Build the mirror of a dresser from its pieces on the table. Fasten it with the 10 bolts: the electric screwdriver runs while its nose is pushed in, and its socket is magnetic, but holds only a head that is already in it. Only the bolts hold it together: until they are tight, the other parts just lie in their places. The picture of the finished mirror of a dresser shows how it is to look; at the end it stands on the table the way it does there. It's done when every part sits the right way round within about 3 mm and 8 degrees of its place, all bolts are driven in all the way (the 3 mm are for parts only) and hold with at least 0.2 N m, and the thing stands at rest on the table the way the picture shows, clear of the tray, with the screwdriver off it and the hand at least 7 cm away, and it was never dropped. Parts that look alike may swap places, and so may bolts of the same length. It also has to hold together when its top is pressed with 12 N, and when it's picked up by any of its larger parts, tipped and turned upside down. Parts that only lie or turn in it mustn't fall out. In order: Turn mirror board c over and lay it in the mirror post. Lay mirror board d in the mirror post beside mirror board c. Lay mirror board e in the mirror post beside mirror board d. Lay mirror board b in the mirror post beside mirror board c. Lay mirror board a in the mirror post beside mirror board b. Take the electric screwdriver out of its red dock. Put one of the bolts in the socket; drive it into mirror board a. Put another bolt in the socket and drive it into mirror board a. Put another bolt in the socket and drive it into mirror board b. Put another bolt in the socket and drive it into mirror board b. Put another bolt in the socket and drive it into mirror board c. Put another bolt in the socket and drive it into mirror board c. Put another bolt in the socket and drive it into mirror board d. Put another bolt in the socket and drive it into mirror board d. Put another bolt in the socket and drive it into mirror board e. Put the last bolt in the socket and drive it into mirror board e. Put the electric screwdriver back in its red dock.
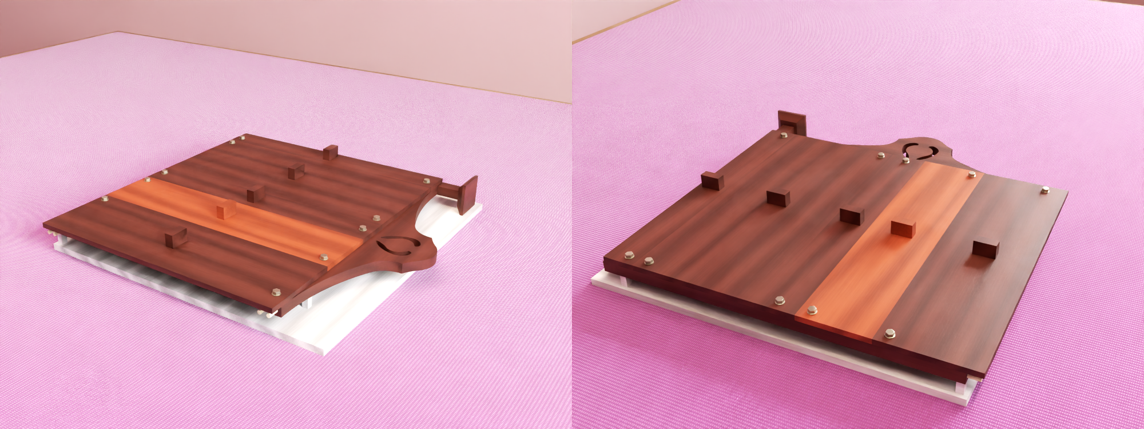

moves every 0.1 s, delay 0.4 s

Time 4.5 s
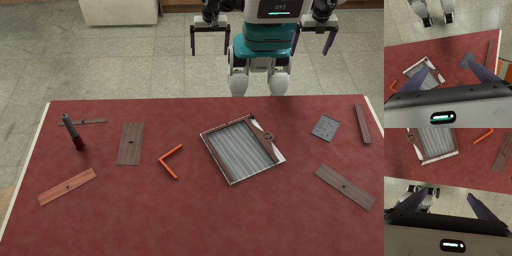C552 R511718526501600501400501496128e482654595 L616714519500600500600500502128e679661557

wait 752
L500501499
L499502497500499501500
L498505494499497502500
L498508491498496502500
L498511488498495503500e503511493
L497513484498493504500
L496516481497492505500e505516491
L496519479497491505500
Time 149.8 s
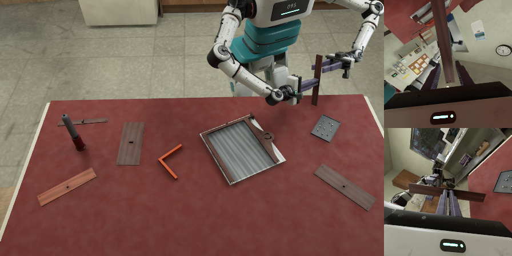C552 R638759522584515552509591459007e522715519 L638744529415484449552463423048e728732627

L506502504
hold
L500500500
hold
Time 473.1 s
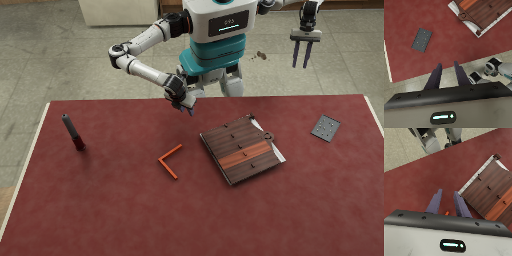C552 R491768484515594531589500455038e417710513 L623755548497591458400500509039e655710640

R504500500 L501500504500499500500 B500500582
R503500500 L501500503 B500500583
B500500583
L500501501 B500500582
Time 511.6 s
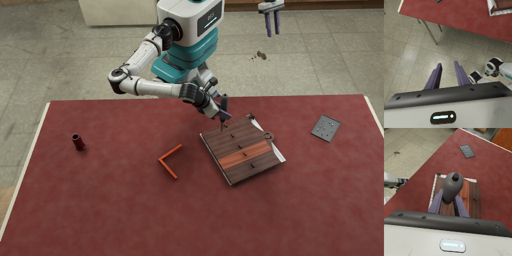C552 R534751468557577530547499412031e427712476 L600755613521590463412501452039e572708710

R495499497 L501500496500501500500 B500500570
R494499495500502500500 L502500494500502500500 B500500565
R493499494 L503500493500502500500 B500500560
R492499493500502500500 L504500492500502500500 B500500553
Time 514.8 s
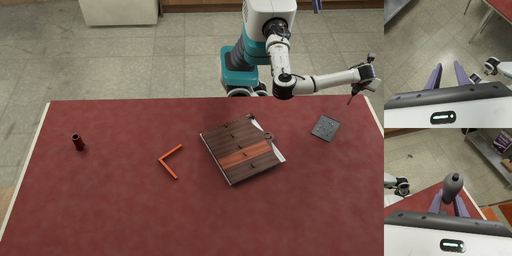C552 R680751507536577553583500443031e582709467 L673756665536590476443501418039e609718739

R496498498500501499500 L500499498500501500500 B499500492
R494499494500502500500 L504500494500502500500 B500500485
R492499490500503500500e489502501 L505500491500502500500 B501500478
R490499490500503500500 L505500490500502500500 B501500472
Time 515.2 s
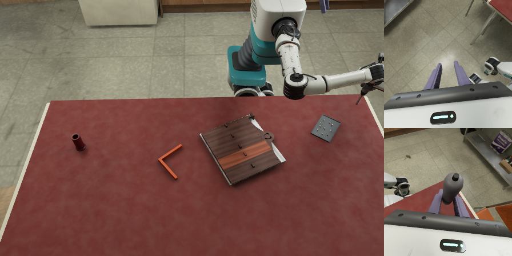C552 R691751507536577553583500444031e591709467 L684755666535590476443501418039e617718739

R489499490500503500500 L505500490500503500500 B500500466
R489499491500502500500 L505500490500503500500 B500500460
R489499491500502500500 L504500490500503500500 B500500453
R489500492500503500500 L504500490500503500500 B500500448
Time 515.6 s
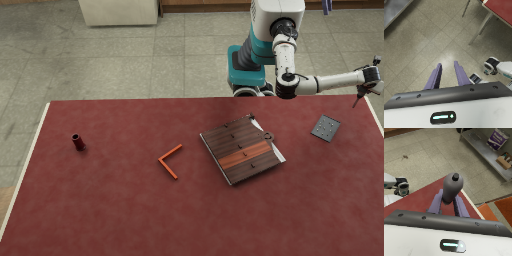C552 R684750500540577550578499438031e581709467 L687755659534590474438501421039e626719736

R488499493500503500500 L503500490500502500500 B500500443
R489498494500502500500 L502500491500502499500 B500500438
R490499495500502500500 L501500491500502499500 B500500434
R491500496500502500500 L501499492500502500500 B500500430
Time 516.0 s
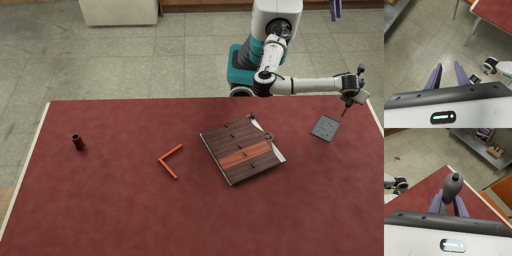C552 R665750485548577543567499426031e559709470 L695755641529591469426500433039e647721727

R491499497500502500500 L501499493500502500500 B500500427
R492499498e495503504 L500500494500502500500 B500500424
R493499499500501500500 L499500494 B500500422
R493499499 L499500495500501500500 B500500420
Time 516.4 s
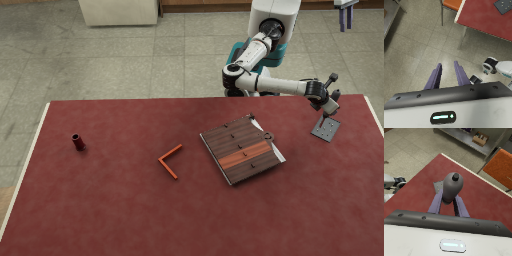C552 R636750470557577531549499413031e530708481 L700755615522590463413501451039e673722709

R494499500500501501500 L499500496 B500500418
R496499500 L499500497500501500500 B500500417
R497499500500501500500 L500500498 B500500417
B500500418
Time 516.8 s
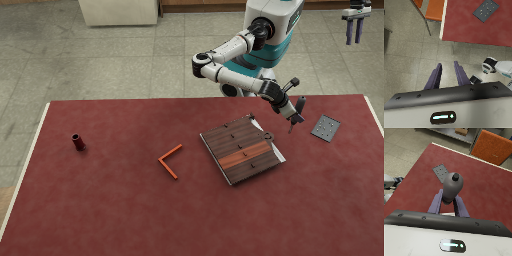C552 R600750461563576515525499403031e500709500 L699755585511591459403501475039e697722682

R500499501 B500500419
R502499500 L500500501 B500500420
R502499499500499500500 L501500502 B500500422
R503499499 L502500503499499500500 B500500424
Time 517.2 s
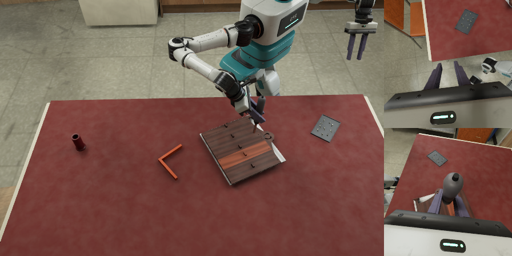C552 R561750462564577498498499400031e476709526 L690755555499591458400500502039e713723649

R504499499500499500500 L503500504 B500500427
R506499498500499500500 L503500504500499500500 B500500431
R507499496500499500500 L504500504500498500500 B500500436
R507499495500498500500 L505500505 B500500440
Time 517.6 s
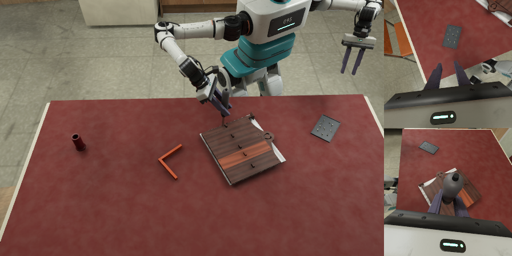C552 R527750472562577482473499404031e460709555 L675755531489591459404501527039e720723616

R507499495500498500500 L506500505500498500500 B500500444
R508499495500498500500 L507500505500498500500 B500500449
R508499494500498500500 L508500505500498500500 B500500455
R509499492500498500500 L508499506500498500500 B500500461
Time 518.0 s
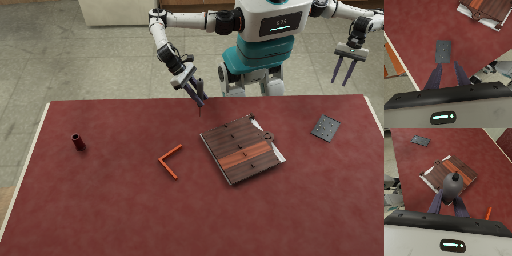C552 R503750486557577470455499411031e452709580 L659755514481590462411501545039e720722589

R510499491500497500500 L509499506500497500500 B500500467
R510499491500497500500 L510500505500497500500 B500500474
R510499491500497500500 L510501506500497500500 B500500480
R511499491500497500500 L510500506500497500500 B500500487
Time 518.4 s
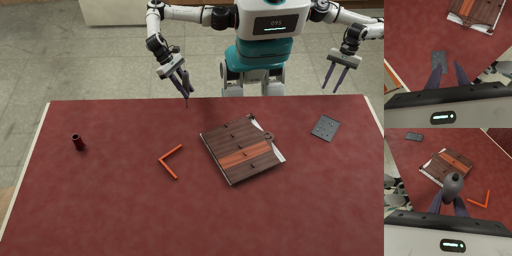C552 R489750496553577464445500417031e449709597 L648755506477591464417501555039e718721572

R511499491500498500500 L510500506500497500500 B500500493
R510499490500498500500 L510500506500498500500
R509499492500497500500 L509500505500498500500
R506499494 L506500503
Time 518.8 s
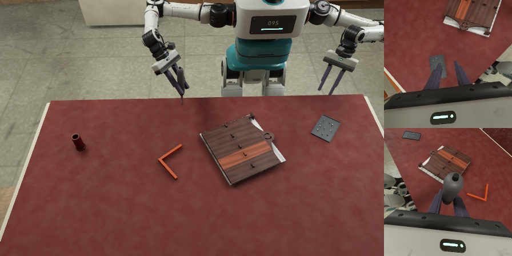C552 R483750502552576461440500420031e448709603 L642755503475591465420501559039e717720566

L503500502500499500500
hold
hold
R500499500
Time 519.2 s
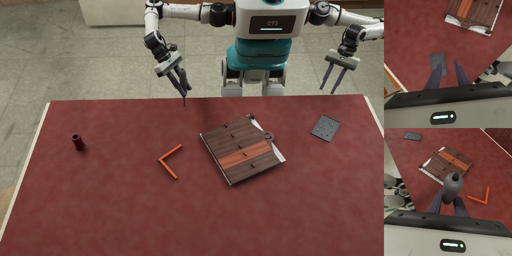C552 R486750499553577463443500418031e447710599 L645755505476591465418501557039e719718570

hold
hold
hold
hold
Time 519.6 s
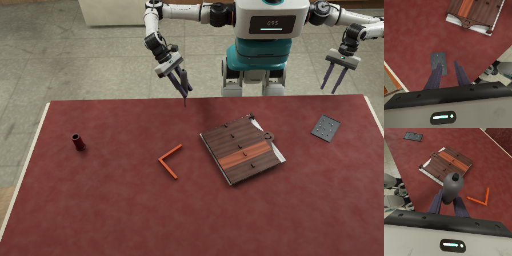C552 R487750498553577463443500418031e447710598 L646755505477590464418501557039e719718571

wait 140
L500501500500503500500
L500503499501508499503
L500506497502514498500
L500509496503520498495
L501510496503524497496
L501510495503527496500
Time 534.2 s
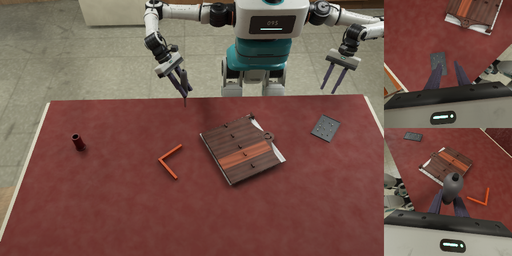C552 R487750498553577463443500418031e447710598 L646755505476591465419501558039e719718571

L501511495502528495500
L502511495502529495500
L503511495501529495496
L503511494501529495500
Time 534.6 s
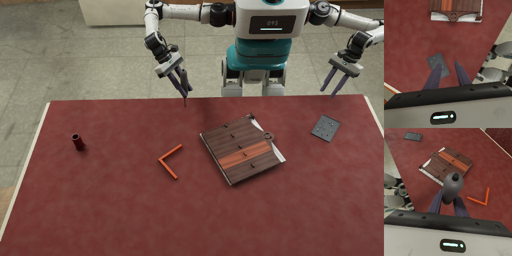C552 R487750498553577463443500418031e447710598 L646759503470593478443501582042e718720567

L503511494500529494500
L504511494499528494500
L504511494499528495500
L504511493499529495496
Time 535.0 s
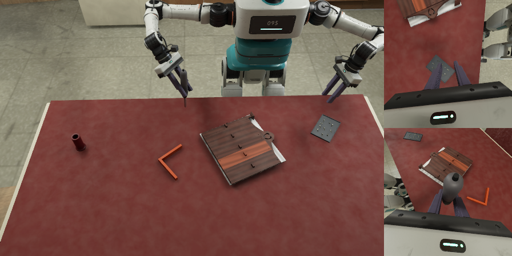C552 R487750498553577463443500418031e447710598 L647764501471596495484501599038e714724558

L504511492498529495500
L504511492497528495496
L504511492496528495500e495492491
L504511492496529496496
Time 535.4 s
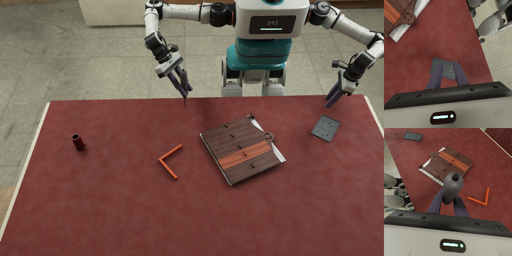C552 R487750498553577463443500418031e447710598 L649769498479598506528500596030e708727550

L504510491496529496500
L504511491496529497496
L504511491495529497500
L503511491495529498496
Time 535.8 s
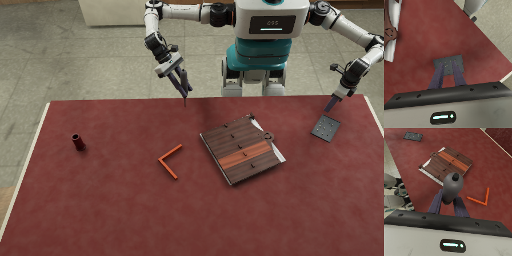C552 R487750498553577463443500418031e447710598 L651774494490599508566501575022e704726544

L502510491495529498500
L502511491495528499496
L501514491494527500500
L502516491495526500500
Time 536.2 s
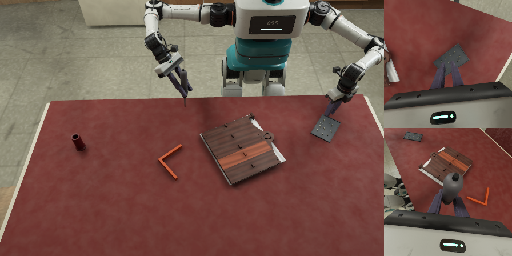C552 R487750498553577463443500418031e447710598 L652779490497600505592501538014e702726542

L501521494496519500500
L501527496498510500500
L500524498499504500500
L500517500499501500503
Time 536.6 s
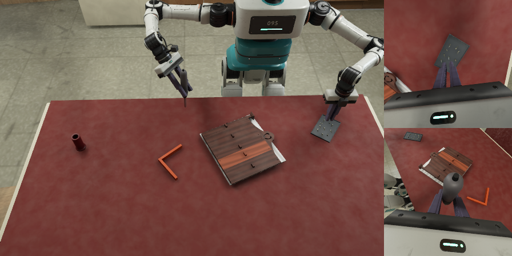C552 R487750498553577463443500418031e447710598 L653784486499600499600501502010e702727543

L500509500499500500503
L500504500500500500503
L500501500500500500497
hold
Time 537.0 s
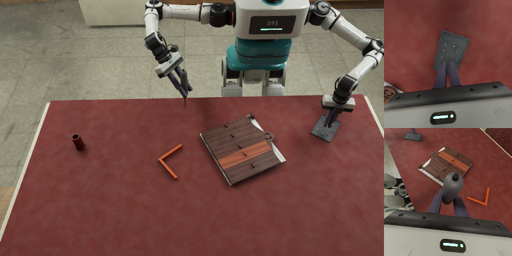C552 R487750498553577463443500418031e447710598 L653795484499600495598500482010e703731544

hold
hold
hold
hold
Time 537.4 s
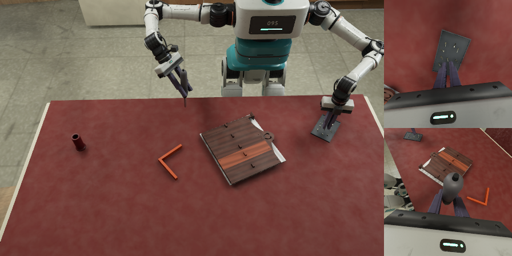C552 R487750498553577463443500418031e447710598 L653797484499600495598500482010e703732544

L500499500500500500503
L500499500500500500503
L500500500500500500503
L500500500500500500503
L500500500500500500503
L500500501500500500497
hold
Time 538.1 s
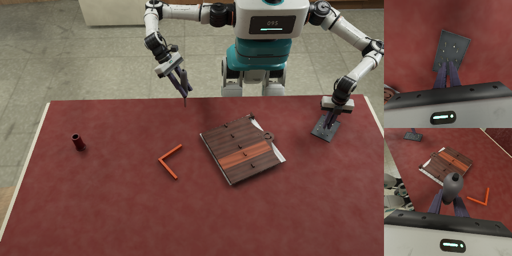C552 R487750498553577463443500418031e447710598 L653796484499600495598500482010e703732544

L501500500500500500497
L500500500500500500497
L500500500
hold
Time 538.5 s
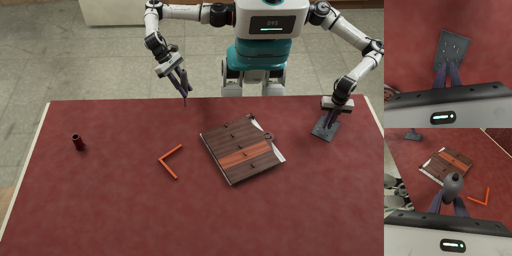C552 R487750498553577463443500418031e447710598 L653796484499600495598500482013e703732544

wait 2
L500500500500500500503
L500500500500500500503
L500500500500500500503
L500500500500500500497
hold
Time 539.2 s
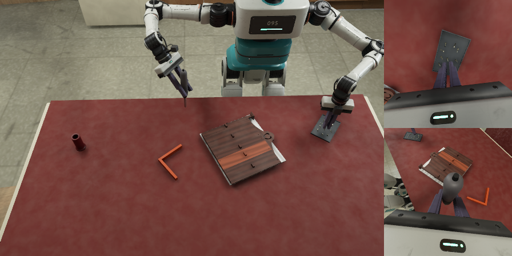C552 R487750498553577463443500418031e447710598 L653796484499600495598500482009e703732544

hold
hold
hold
hold
hold
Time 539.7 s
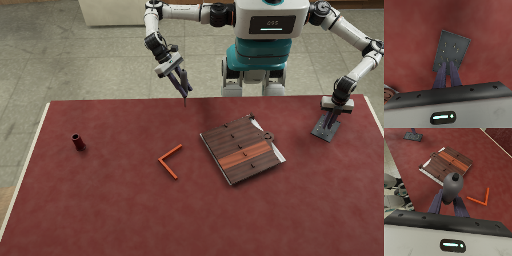C552 R487750498553577463443500418031e447710598 L653796484499600495598500482008e703732544

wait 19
L500502500
L500506500500499500500
L501509500
L501511500
L500511500
L500510500
L500507500
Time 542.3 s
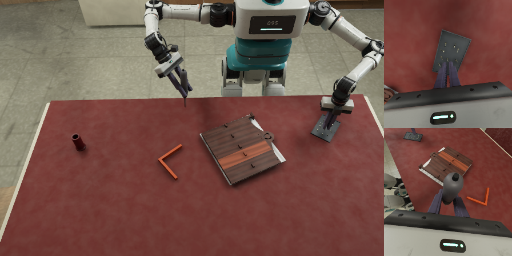C552 R487750498553577463443500418031e447710598 L653798484499600495598500483008e702732544

L500505500
L500503500
hold
L500501500500500500497
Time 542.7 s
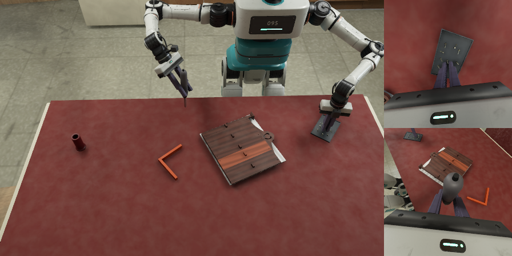C552 R487750498553577463443500418031e447710598 L653802484499600495599500483008e702734545

hold
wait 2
L500501500500500500497
hold
hold
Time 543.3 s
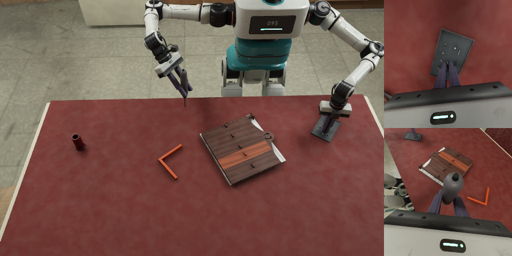C552 R487750498553577463443500418031e447710598 L653804484499600495599500483008e702734545

L500501500500500500506
hold
hold
hold
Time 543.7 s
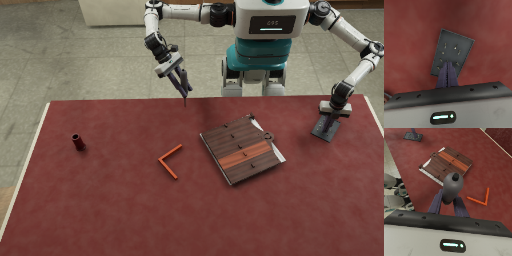C552 R487750498553577463443500418031e447710598 L653804484499600495599500483002e702734545

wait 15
L500498500
L500493500
L500485500
L500477500500499500500
L497475501504495500500
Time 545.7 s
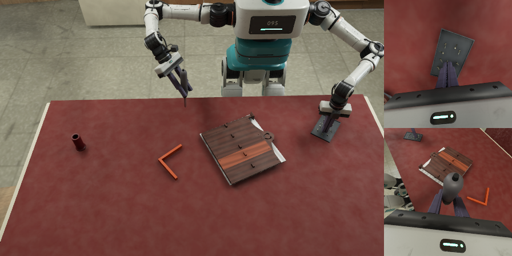C552 R487750498553577463443500418031e447710598 L653804484499600495599500483002e702734545

L491481502510488499500
L485489502515482499500
L481494502517479500500
L480497503517478501500
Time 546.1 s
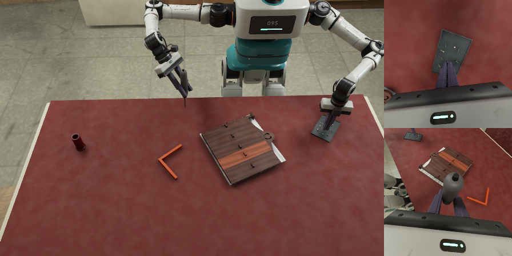C552 R487750498553577463443500418031e447710598 L653797484499600495599500483002e702732544

L479499503517478503500e476497482
L478498502517477505500e479493484
L478497501516477506500
L477498500515478508500
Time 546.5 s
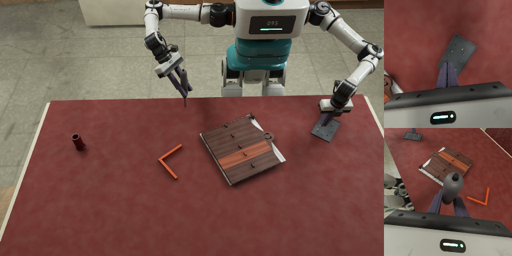C552 R487750498553577463443500418031e447710598 L648792484499599512600501504002e693731535

L476498499515478510500
L476497499514477510500
L476497498513477511500
L475496496512477513500
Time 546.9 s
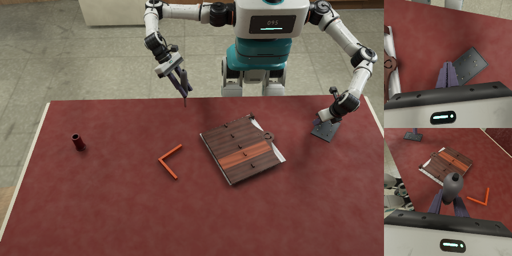C552 R487750498553577463443500418031e447709598 L638791485482591537591500542002e683730527

L475496496511478514500
L476496495510478515500
L476495494509477516500
L477495493507477517500
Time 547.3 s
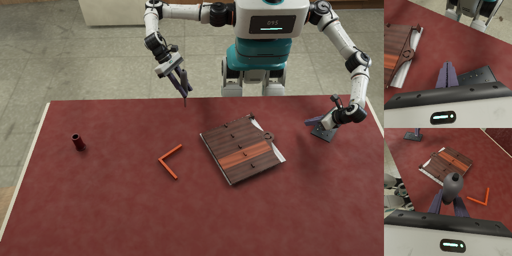C552 R487750498553577463443500418031e447709598 L627789485454577545571500571002e679735526

L477495493505477518500
L479494493504478517500
L482495493503481515500
L486496494501484513500
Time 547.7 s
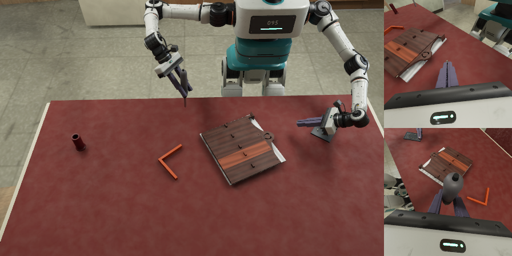C552 R487750498553576463443500418031e447709598 L616788483425556535542500591002e682743532

L490497496500488510500
L494498498500493506500
hold
hold
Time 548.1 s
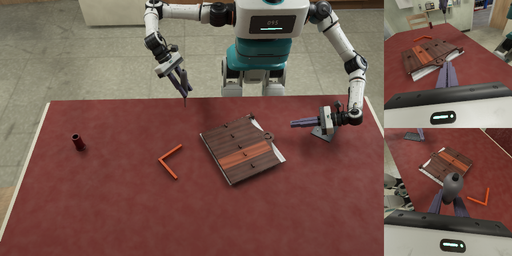C552 R487750498553576463443500418031e447709598 L606786480406534510511500599002e689753544

L500500500500500500500
hold
hold
hold
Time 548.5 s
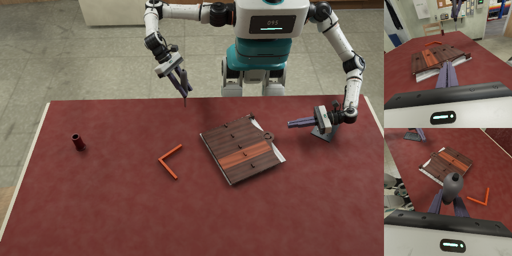C552 R487750498553577463443500418031e447709598 L604785478403524498498501600002e691758550

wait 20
R500496500
R500488501
R506480500499499499500
R517473497498497497500
R531475494497495495500
R544482491495493493500
R551490491494492491500
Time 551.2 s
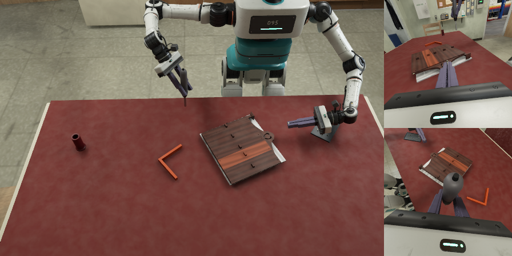C552 R487748498553577463443500418031e447709598 L603785478403524498499501600002e691758550

R553495491494491490500
R553497491494491490500
R553496491495492489500
R553496492496492489500
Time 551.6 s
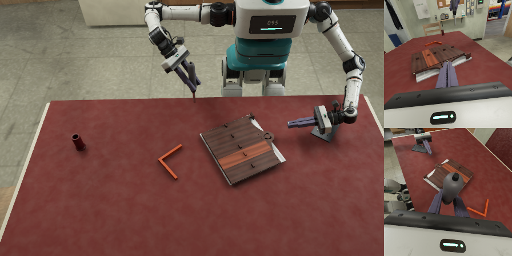C552 R500739496560571464449500414031e447710593 L603785479403524498499501600002e691758550

R552497492495491490500
R552497492495491490500
R552497492496492489500
R552497492497492489500e511509464
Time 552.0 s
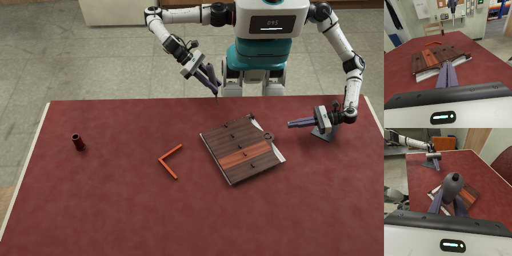C552 R523737492575558468461499408031e447711584 L603785478403524498499501600002e691758550

R552497492497492489500
R552497491497492489500
R552497492498492489500
R551497492498492489500
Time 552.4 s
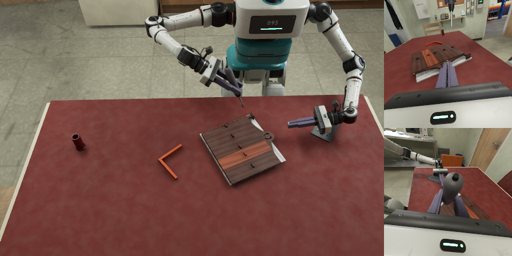C552 R546736488587543475473499404031e450715569 L603785478403524498499501600002e691758550

R551497492498492489500
R549497492499492489500
R544497493499493490500
R536497495499494492500
